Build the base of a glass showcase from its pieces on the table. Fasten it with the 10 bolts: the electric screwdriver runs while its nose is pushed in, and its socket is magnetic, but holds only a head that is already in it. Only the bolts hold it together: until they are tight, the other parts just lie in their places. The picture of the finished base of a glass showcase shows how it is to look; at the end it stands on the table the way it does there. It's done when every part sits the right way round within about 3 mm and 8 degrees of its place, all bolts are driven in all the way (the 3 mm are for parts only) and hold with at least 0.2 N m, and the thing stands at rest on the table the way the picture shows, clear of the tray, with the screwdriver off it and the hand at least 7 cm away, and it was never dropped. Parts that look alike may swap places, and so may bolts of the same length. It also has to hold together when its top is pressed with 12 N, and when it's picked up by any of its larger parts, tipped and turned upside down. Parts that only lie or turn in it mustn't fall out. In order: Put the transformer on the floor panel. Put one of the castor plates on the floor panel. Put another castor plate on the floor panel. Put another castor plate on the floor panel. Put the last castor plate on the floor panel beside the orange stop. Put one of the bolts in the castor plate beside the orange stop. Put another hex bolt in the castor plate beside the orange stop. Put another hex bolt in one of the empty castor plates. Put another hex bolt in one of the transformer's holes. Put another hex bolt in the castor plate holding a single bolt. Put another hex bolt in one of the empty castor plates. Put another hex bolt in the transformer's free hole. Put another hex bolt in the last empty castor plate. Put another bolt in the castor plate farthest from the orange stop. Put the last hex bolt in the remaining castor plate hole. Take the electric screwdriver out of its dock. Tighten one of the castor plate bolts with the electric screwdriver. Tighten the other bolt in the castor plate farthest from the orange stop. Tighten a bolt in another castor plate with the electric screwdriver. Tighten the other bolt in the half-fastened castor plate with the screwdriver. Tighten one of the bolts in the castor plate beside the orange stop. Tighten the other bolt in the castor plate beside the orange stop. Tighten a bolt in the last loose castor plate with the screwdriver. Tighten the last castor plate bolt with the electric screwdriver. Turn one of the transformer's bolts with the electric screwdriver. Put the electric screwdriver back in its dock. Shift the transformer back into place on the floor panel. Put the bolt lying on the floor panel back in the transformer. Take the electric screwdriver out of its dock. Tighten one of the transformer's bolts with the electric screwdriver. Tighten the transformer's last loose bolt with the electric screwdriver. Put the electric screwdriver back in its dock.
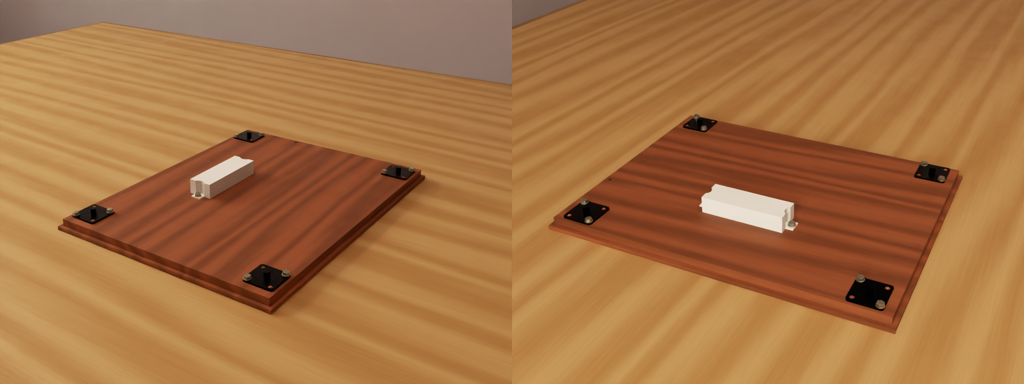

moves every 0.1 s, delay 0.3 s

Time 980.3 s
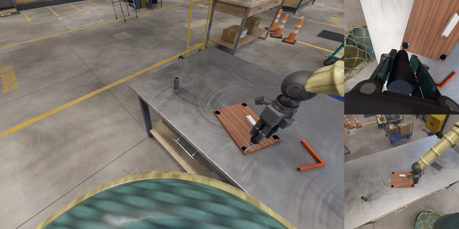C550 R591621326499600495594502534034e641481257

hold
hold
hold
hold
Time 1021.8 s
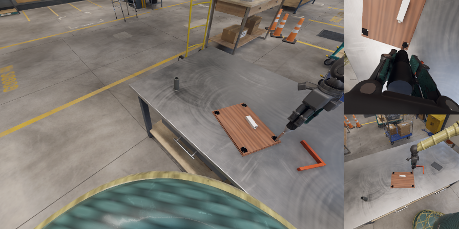C550 R636617342499600495594502535034e661499243

R499500500
R499500500
hold
R499500500
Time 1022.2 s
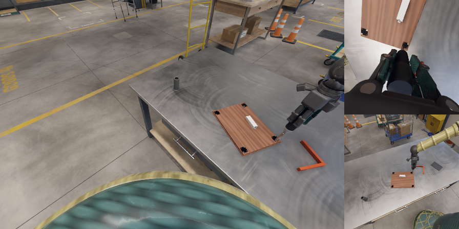C550 R636618342499600495594502535034e662500244

R499500500
R500500499
R500501499
hold
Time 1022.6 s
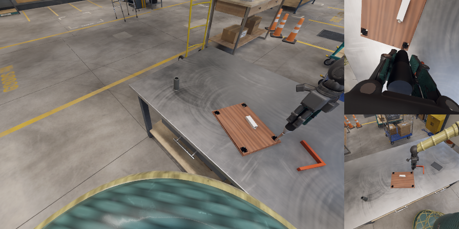C550 R636619342499600495594502534034e662500244

R500502500
R499503500
R499503500
R499504500
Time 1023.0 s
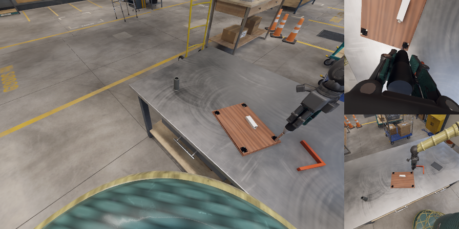C550 R636619342499600496594502534034e662500244

hold
R500504500
R500504500
R500504499
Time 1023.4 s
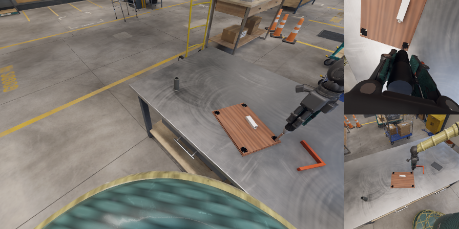C550 R636620342500600495594502534034e662500245

R500504499
hold
hold
R500504500
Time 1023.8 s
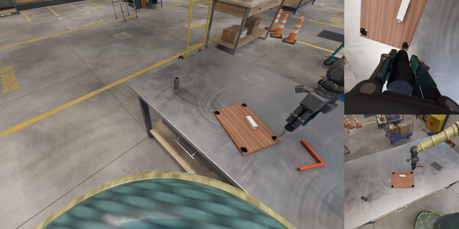C550 R636620342499600495594502535034e662500245

hold
hold
hold
hold
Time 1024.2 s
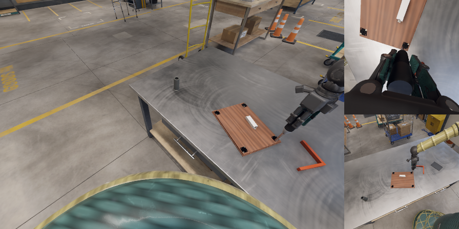C550 R636620342499600495594502535034e662500245

hold
R500504500
hold
hold
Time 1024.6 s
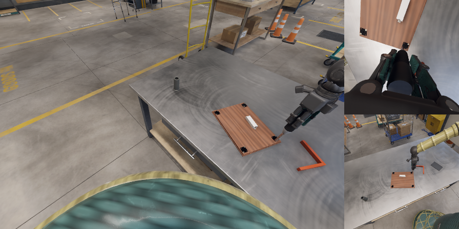C550 R636620342499600495594502535034e662500245

hold
hold
R500504500
hold
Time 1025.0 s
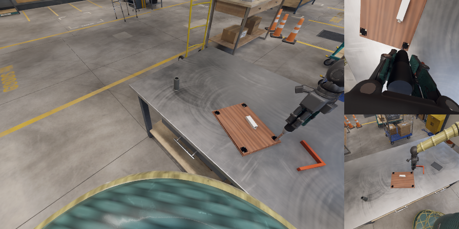C550 R636620342499600495594502535034e662500245

R499504500
hold
R499504499
hold
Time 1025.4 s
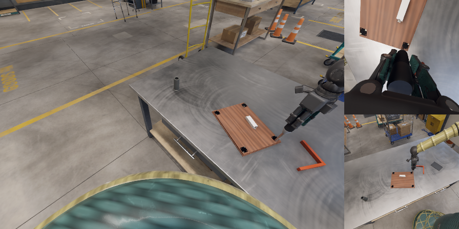C550 R636621342499600495594502535034e662500245

hold
R500504500
hold
hold
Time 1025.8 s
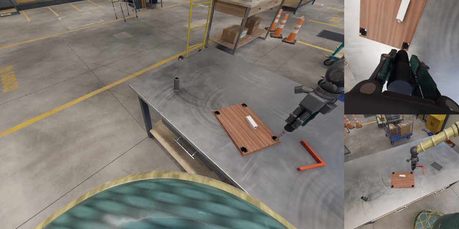C550 R636621342500600495594502534034e662500245

R500505500
hold
hold
hold
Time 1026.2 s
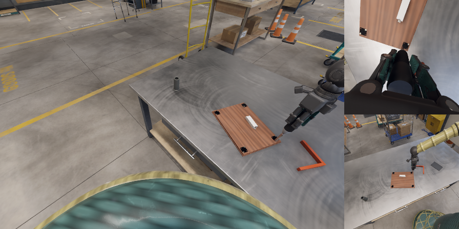C550 R636621342500600495594502535034e662500246

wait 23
R500504500
R500503500
R502501500500500502500
R504499501499500504500
R509500503498501507500
R514503504497501510500
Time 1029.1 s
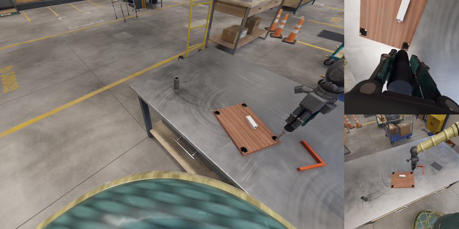C550 R636621342499600495594502535034e662500246

R518504506496501513500e520532497
R520505507496500514500
R519506507496501514500
R519506507496501513500
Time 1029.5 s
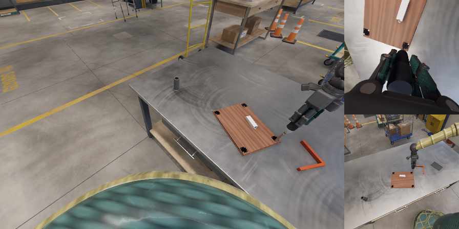C550 R642620344487599491593515533034e666506244

R517507507497501511500
R514506506498501509500
R509503504499501505500
R504498502500500502500
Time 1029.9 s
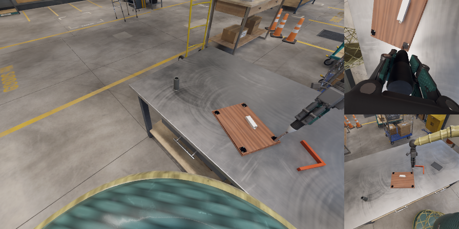C550 R650622347465592483587538531034e673519246

R501491501
R499484500
R499480500e500497495
R499481501
